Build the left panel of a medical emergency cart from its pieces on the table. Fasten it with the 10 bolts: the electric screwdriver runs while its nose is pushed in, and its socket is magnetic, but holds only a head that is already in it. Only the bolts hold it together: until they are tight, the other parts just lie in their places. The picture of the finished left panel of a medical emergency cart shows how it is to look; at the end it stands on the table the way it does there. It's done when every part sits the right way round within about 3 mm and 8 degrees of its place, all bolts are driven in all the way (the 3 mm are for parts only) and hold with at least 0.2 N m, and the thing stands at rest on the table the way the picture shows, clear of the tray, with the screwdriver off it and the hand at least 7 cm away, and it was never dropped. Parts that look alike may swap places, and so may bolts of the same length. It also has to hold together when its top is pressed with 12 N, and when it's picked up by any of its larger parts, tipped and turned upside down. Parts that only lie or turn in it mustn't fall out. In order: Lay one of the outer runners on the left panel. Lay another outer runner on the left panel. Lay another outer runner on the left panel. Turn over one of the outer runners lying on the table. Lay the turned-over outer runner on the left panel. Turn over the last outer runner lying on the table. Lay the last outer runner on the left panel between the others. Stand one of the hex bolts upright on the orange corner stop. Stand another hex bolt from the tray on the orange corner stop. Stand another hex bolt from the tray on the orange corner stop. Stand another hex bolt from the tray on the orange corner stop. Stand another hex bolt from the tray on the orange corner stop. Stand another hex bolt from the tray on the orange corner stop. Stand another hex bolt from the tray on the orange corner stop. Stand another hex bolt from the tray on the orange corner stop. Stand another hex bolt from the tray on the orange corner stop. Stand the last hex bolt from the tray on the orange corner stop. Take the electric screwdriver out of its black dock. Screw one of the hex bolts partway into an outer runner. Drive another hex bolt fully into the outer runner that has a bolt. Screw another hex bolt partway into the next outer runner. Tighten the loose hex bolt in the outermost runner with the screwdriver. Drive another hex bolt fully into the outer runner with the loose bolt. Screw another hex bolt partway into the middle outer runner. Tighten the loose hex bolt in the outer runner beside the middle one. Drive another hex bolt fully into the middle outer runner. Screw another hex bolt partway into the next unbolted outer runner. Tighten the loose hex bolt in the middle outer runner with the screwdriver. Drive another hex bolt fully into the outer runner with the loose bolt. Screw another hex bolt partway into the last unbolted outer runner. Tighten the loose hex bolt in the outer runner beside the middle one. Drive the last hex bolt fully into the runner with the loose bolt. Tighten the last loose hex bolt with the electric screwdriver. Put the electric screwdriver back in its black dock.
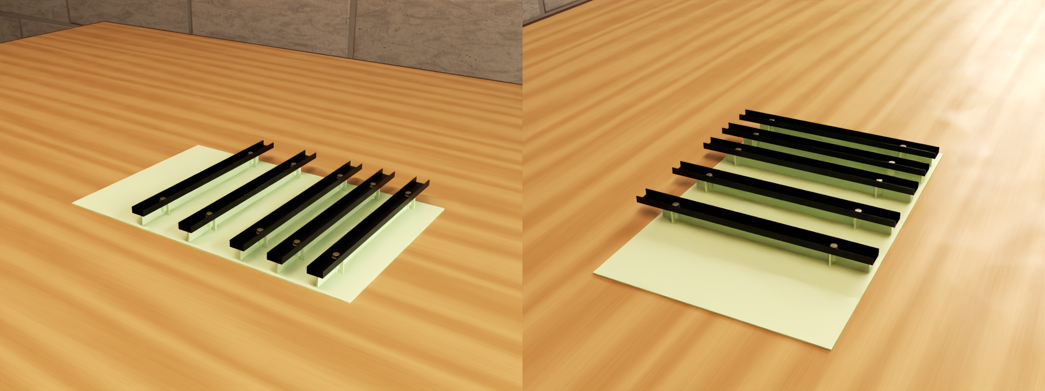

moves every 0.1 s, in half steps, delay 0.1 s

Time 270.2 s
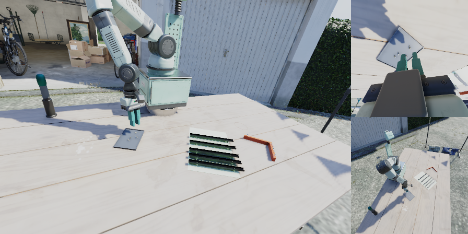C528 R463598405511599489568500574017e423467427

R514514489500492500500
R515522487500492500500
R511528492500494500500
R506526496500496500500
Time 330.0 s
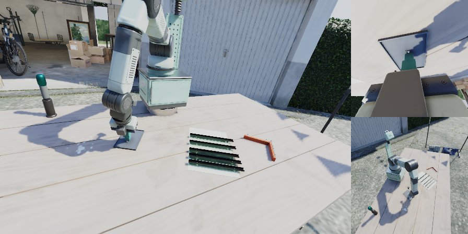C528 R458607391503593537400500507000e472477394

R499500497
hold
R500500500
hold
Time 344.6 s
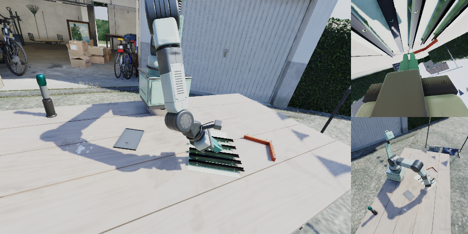C528 R556596371577559522493472596005e489489389

R595496534495492479500
R595498538495492479500
R589500540492492480500
R590502543492492480500
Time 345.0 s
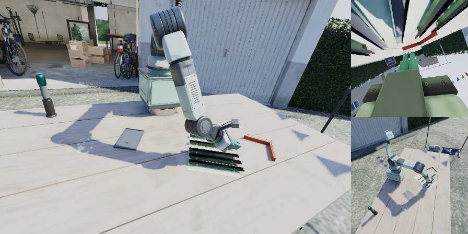C528 R580595380585546526482479596005e496500387

R588500548493494479500
R581500552493494479500
R578502555493494479500
R579504562493494479500
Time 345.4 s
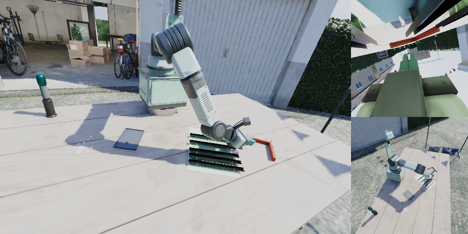C528 R600595391590534529474489596005e502511387

R572502563493496479500
R567502563493496479500
R553504551494498486500
R541508538497498492500
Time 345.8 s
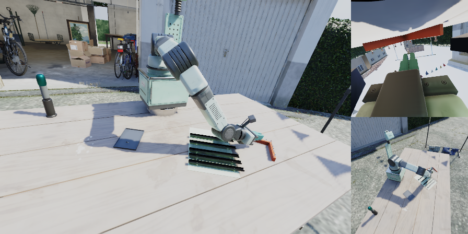C528 R615596404593521530469498595005e508523389

R529512528
R516514517
R510512507
R504510500
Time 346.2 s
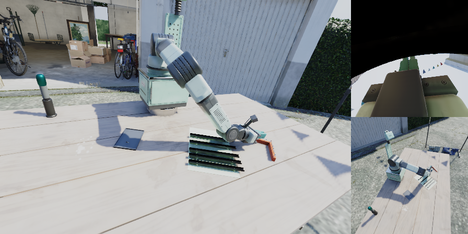C528 R621598409593519531469500595005e511527390

R502506501
R502504501
hold
hold
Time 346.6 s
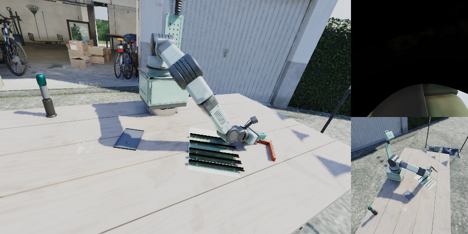C528 R622600410593519531469500595005e512529391

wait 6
R499500502500500500514
R500500500500500500506
R500500500
hold
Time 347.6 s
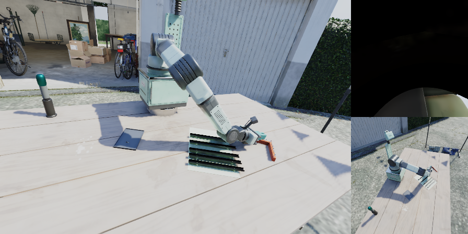C528 R622600410593519531469500595011e512529391

hold
hold
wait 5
R498496499
R490478497
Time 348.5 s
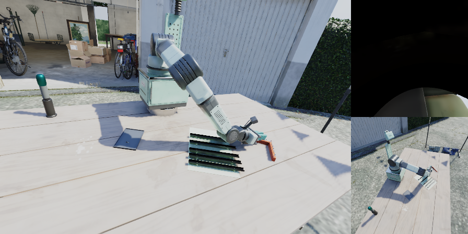C528 R622600410593519531469500595011e512529391

R478460491495500502506
R461454480473494504500
R445458470453488508500
R429468462445484508500
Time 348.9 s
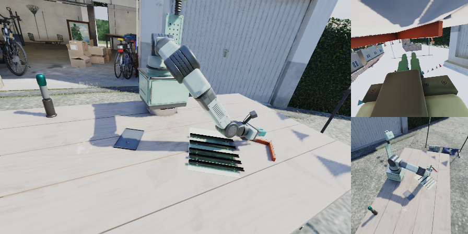C528 R615591407592525530466512593018e504514387

R421480461445482508500
R418486454448480510500
R413488450450478511500
R410492453453478510500
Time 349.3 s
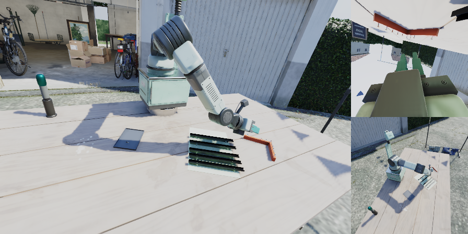C528 R597587397585544528452544576017e495496388

R406496455457478510500
R406496455460476509500
R404498459462474510500
R401500466463474511500
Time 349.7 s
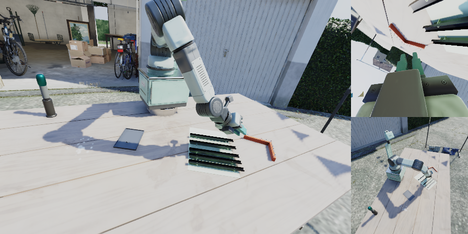C528 R577586387577559525438561548017e488483391

R400500472465472512500
R397500473465472512500
R400500477468472511500
R394500478468470511500
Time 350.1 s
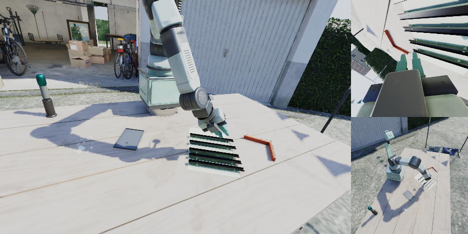C528 R557585382568570523427565521017e483475394

R394500483470468512500
R396502488471468513500
R393506491471466513500
R394506496472464511500
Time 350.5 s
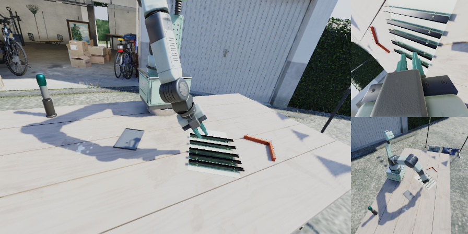C528 R531586378555581519420558484017e473467400

R394504501473464513500
R394504503475462514500
R392504502474460516500
R394506505476458517500
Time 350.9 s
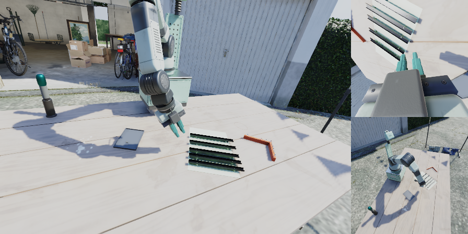C528 R507587378542590516425544451017e466461405

R398504507478456518500
R399504510478454518500
R395504512479452521500
R403508516482448522500
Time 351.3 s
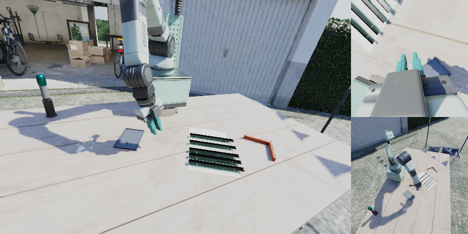C528 R484588380525596510443523421017e462457409

R406510518484446523500
R416512521486442524500
R429514521487442525500
R447516516490448524500
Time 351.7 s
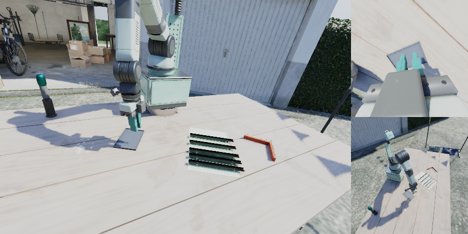C528 R465590385504600504479505402017e464455411

R465518512494458521500
R478522509497472514500
R488522505500486509500
R495520502
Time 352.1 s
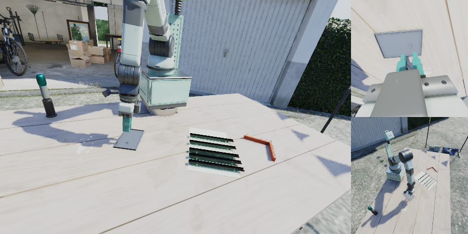C528 R457594387491600500506500400017e471458407

R498516499
R501512498
R501506498
hold
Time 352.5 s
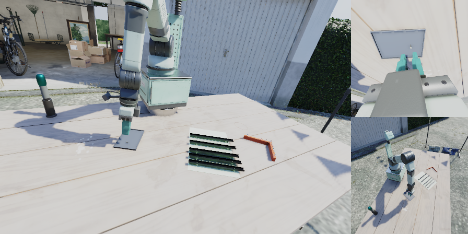C528 R457597387490599500507501400017e472460405

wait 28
R497502501
R488510501500504500500
R480520499500508500500
R485526499500506500500
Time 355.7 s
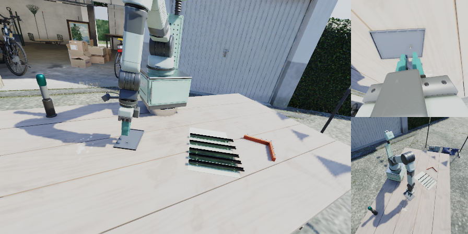C528 R455599387489599500505501400017e470462403

R492526498
R497522501500502500500
R499516502
R500510500
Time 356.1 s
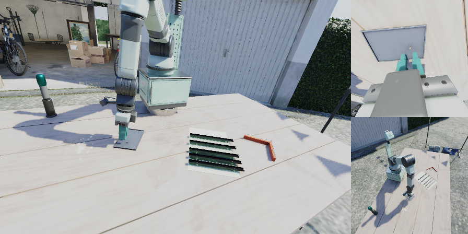C528 R454604387490599500502501400017e470466401

R501506498
hold
hold
hold
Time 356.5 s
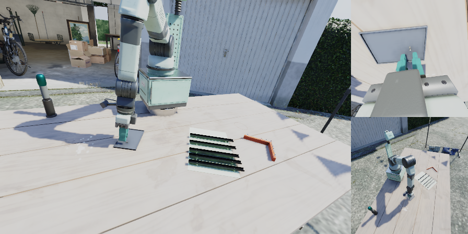C528 R454605387490599500502501400017e470467400

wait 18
R501508498
R501520494
R499522493
R499512497
hold
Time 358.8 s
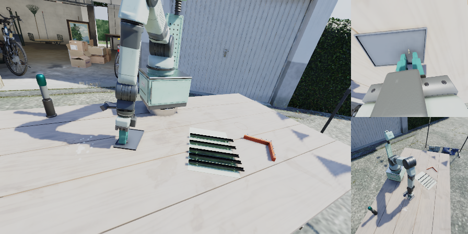C528 R454609386490599500502501400017e470470398

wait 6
R500502500500500500497
hold
hold
R501500498500500500497
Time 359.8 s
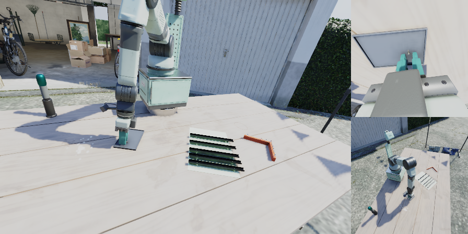C528 R454609386490599500502501400014e470471398

hold
R500500500500500500497
hold
R500500500500500500497
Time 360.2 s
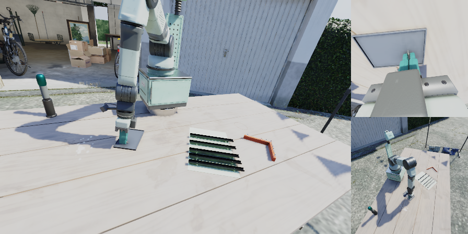C528 R454609386490599500502501400006e470471398

hold
hold
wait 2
R499500502500500500507
hold
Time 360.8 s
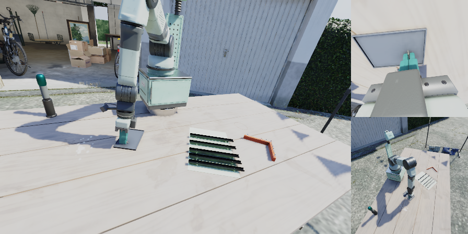C528 R454609386490599500502501400005e470471398

hold
hold
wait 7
R501494498500502500500
R504478497501506498500
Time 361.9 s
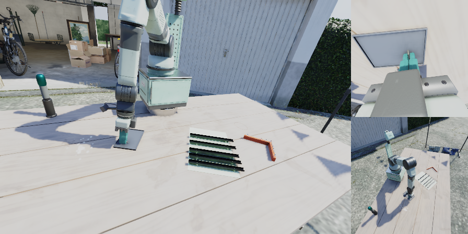C528 R454609386490599500502500400005e470470398

R512468499502516492500
R527474496507538481500
R542482492513556475500
R563484487516564472500
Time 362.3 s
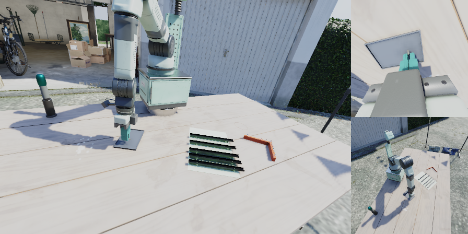C528 R459603385502600506475507403005e460466403

R580486484520562474500
R590488480523560476500
R597490481524556479500
R597494488525552481500
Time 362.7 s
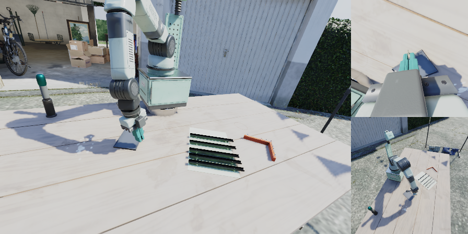C528 R479600381525595516438529427005e457469402

R597494493526548484500
R602494493527544487500
R603494491527540487500
R604496494529540487500
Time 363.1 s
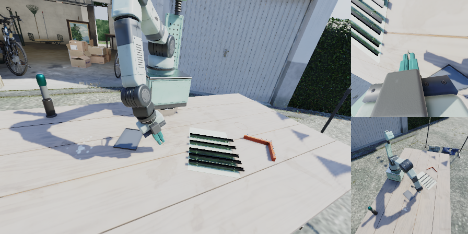C528 R501599379542588524422548459005e462474398

R600498496530538490500
R603496500530536490500
R604492503530532490500
R604492507531530491500
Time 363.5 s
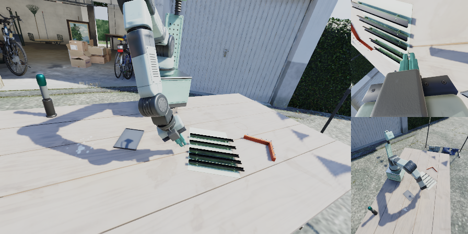C528 R521598378554579529420559490005e467479394

R605494510531530491500
R604494516532530494500
R602494520532528494500
R600492523532526494500
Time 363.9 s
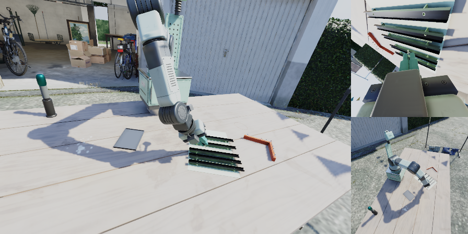C528 R547597382567566534425561527005e478487390

R595492525534524495500
R595494530535522493500
R598496531537522494500
R603498531538522496500
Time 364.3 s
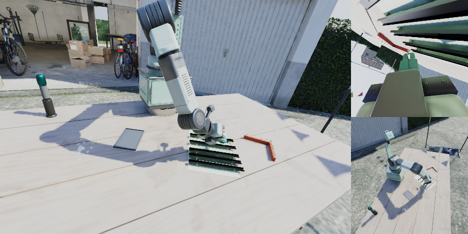C528 R569595388575554538435553555005e486495388

R602498533538520496500
R595498538538518496500
R590498543540518496500
R588500544540518496500
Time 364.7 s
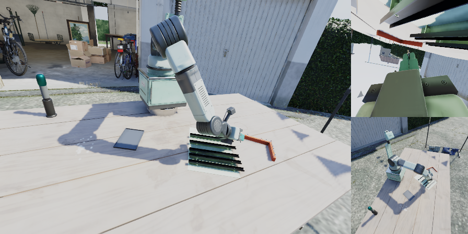C528 R590595396582539541446534577005e497505387

R583502544542516496500
R575504547544512497500
R568506547542510496500
R560508541530508497500
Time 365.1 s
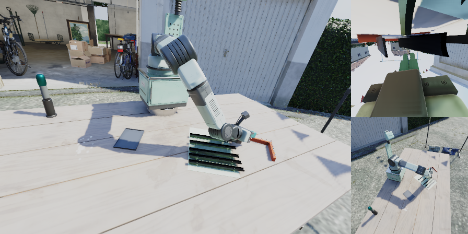C528 R608596406587523543454508589005e506518388

R550508534519506498500
R537510525509504500500
R520512514
R510512507500500500500
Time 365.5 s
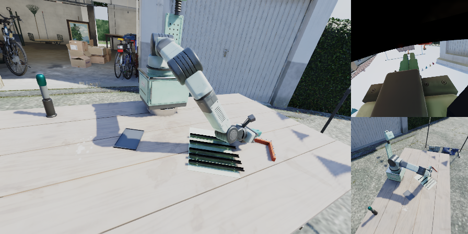C528 R616597412589519542457500590005e510524390

R503512504
R501510503
R502506501
hold
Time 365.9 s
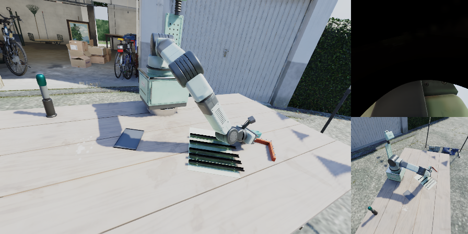C528 R617600412589519542457500590005e512526390

hold
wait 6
R500500500500500500514
R500500500500500500506
hold
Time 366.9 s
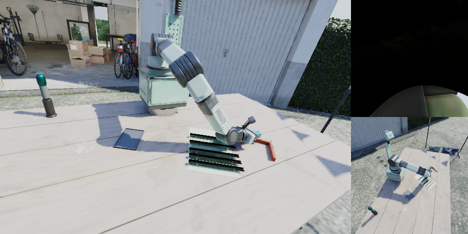C528 R617600412589519542457500590019e512526390

R500500500500500500497
hold
hold
hold
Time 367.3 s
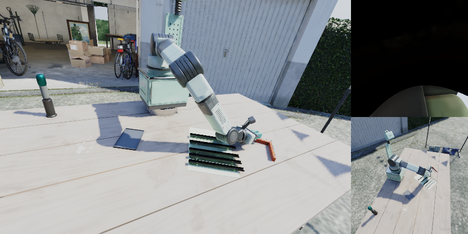C528 R617600412589519542457500590016e512526390

R500500500500500500497
hold
hold
hold
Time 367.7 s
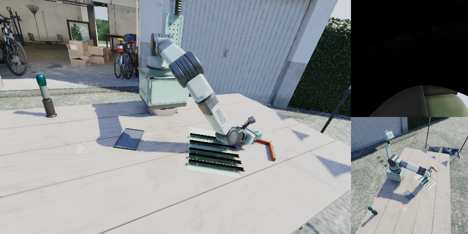C528 R617600412589519542457500590013e512526390

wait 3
R500500500500500500503
hold
R500500500500500500497
hold
hold
